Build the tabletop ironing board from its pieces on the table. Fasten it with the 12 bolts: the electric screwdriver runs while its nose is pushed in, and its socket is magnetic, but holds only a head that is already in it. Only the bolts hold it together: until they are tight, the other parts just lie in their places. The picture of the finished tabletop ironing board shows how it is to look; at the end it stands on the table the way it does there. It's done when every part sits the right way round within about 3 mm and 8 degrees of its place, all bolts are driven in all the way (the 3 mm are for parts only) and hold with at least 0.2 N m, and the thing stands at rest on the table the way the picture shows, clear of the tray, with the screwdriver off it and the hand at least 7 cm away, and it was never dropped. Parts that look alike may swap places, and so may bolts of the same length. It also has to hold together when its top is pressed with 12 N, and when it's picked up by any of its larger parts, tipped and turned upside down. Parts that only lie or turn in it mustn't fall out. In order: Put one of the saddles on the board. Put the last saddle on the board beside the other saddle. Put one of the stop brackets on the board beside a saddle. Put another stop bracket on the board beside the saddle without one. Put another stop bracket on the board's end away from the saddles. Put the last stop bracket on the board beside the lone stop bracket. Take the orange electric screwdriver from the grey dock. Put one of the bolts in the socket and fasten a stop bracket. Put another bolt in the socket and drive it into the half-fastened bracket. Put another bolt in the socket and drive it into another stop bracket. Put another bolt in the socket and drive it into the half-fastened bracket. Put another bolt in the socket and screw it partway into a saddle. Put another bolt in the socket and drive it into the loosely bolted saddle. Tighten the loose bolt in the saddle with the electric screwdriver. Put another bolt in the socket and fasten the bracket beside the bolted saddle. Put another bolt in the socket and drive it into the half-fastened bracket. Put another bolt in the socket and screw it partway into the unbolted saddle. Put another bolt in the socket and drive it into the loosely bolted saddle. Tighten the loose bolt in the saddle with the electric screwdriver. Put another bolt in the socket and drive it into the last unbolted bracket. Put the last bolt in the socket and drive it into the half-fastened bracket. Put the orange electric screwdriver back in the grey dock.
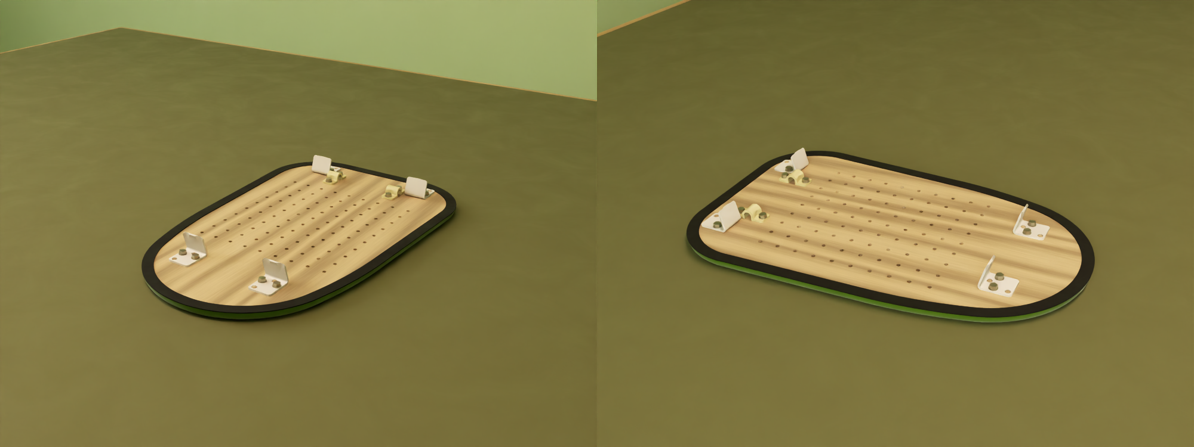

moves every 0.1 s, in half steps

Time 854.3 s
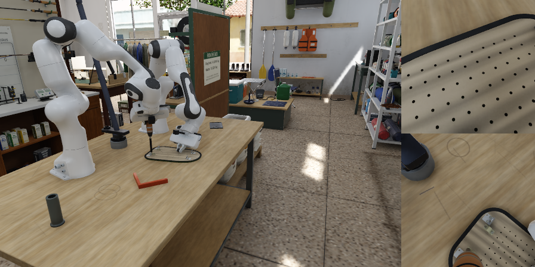C518 R428605606478582553592500538033e348487564 L467648607455570445424501565000e451509671

R498502501
R500504500
hold
R499502498
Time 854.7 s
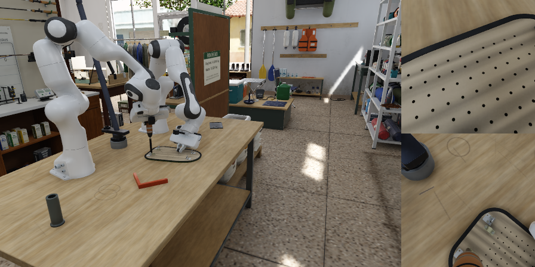C518 R428606606478582553592500538033e349487564 L467648607455570445424501565000e451509671

hold
hold
hold
hold
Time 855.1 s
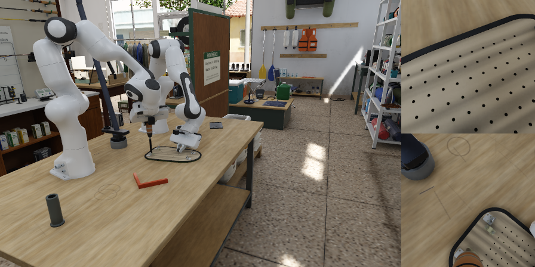C518 R428606606478582553592500538033e349487564 L467648607455570445424501565000e451509671

hold
hold
hold
hold
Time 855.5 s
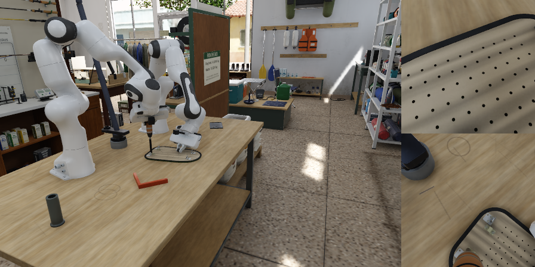C518 R428606606478582553592500538033e349487564 L467648607455570445424501565000e451509671

hold
hold
hold
hold
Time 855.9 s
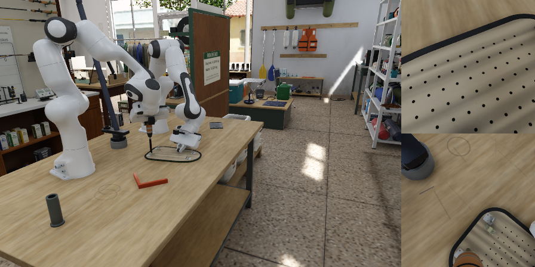C518 R428606606478582553592500538033e349487564 L467648607455570445424501565000e451509671

hold
hold
hold
hold
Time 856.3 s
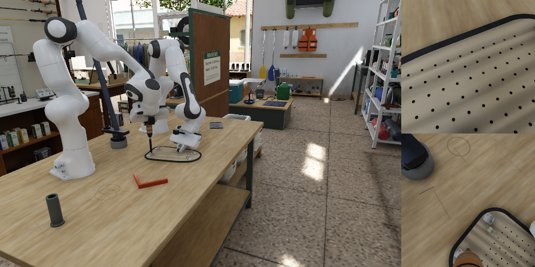C518 R428606606478582553592500538033e349487564 L467648607455570445424501565000e451509671

hold
hold
hold
hold
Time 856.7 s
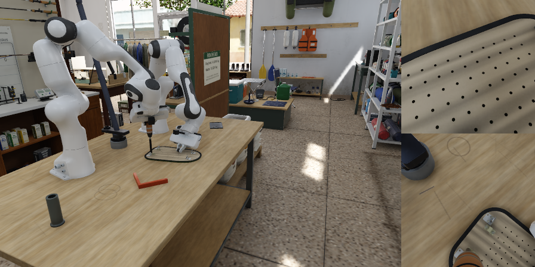C518 R428606606478582553592500538033e349487564 L467648607455570445424501565000e451509671

hold
hold
hold
hold
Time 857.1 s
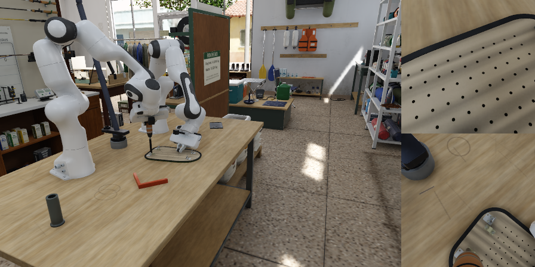C518 R428606606478582553592500538033e349487564 L467648607455570445424501565000e451509671

hold
hold
hold
hold
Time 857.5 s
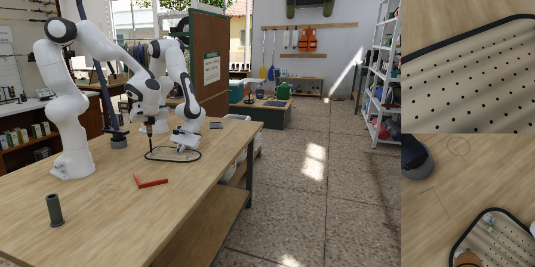C518 R428606606478582553592500538033e349487564 L467648607455570445424501565000e451509671

R501500502
R501502502
hold
hold
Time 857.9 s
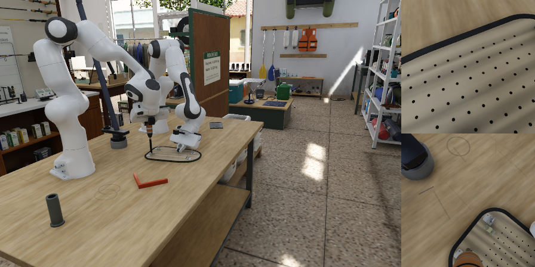C518 R428606606478582553592500538033e350487564 L467648607455570445424501565000e451509671

hold
hold
hold
hold
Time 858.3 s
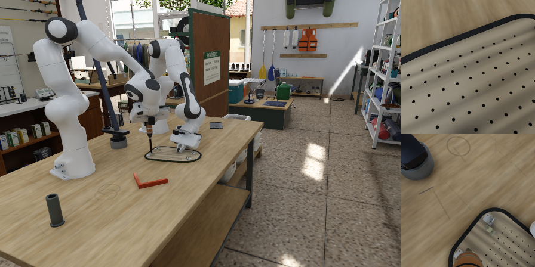C518 R428606606478582553592500538033e350487564 L467648607455570445424501565000e451509671

hold
hold
hold
hold
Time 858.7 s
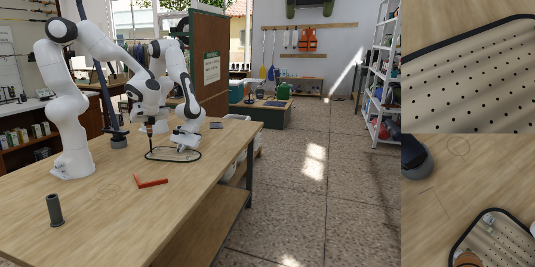C518 R428606606478582553592500538033e350487564 L467648607455570445424501565000e451509671

hold
hold
hold
hold
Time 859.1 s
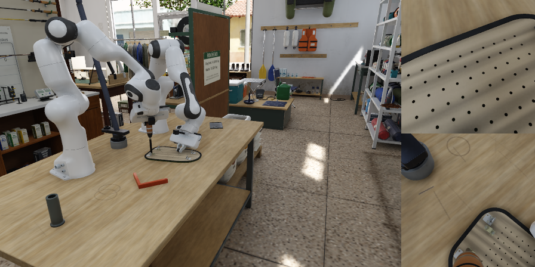C518 R428606606478582553592500538033e350487564 L467648607455570445424501565000e451509671

hold
hold
hold
hold
hold
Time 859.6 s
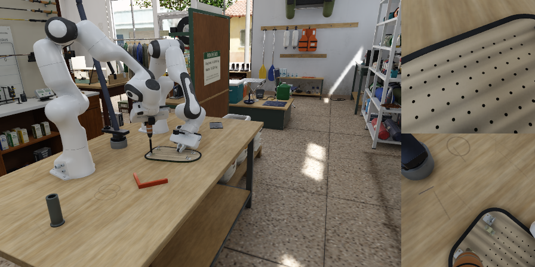C518 R428606606478582553592500538033e350487564 L467648607455570445424501565000e451509671

hold
hold
hold
hold
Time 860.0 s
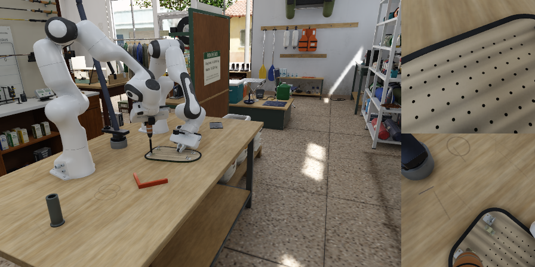C518 R428606606478582553592500538033e350487564 L467648607455570445424501565000e451509671

hold
hold
hold
hold
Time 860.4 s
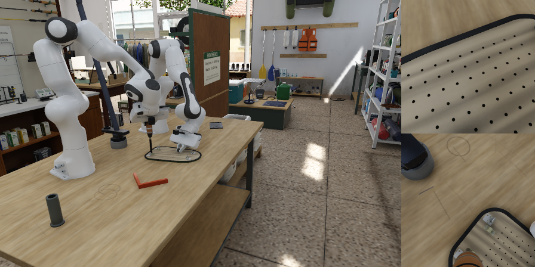C518 R428606606478582553592500538033e350487564 L467648607455570445424501565000e451509671

hold
hold
hold
R502500499
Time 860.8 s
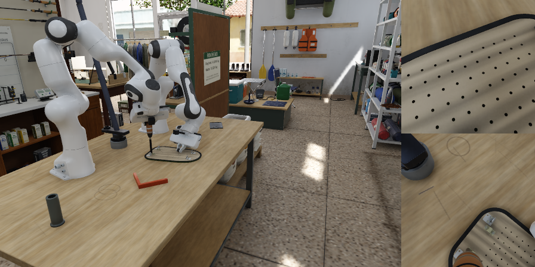C518 R428606606478582553592500538033e350487564 L467648607455570445424501565000e451509671

R502502499
R502504499
R502504499
R500504500
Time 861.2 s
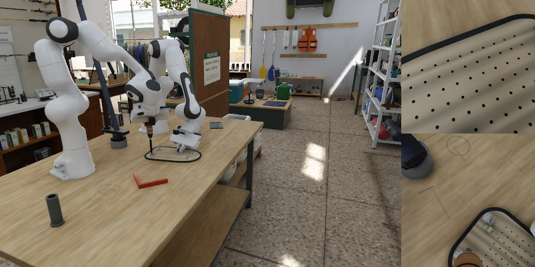C518 R428607606478582553592501538033e351487564 L467648607455570445424501565000e451509671

R500506500
hold
R498506501
hold
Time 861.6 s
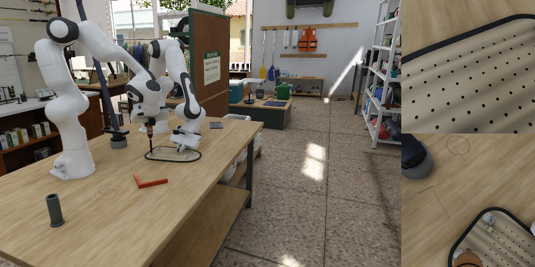C518 R428607606478582553592500538033e351487564 L467648607455570445424501565000e451509671

R497506499
hold
R499506498
R501506497
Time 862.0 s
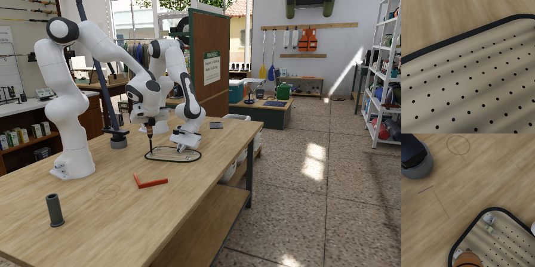C518 R428607606478582553592500538033e351487564 L467648607455570445424501565000e451509671

R502506499
R501506502
R499506503
R497506502
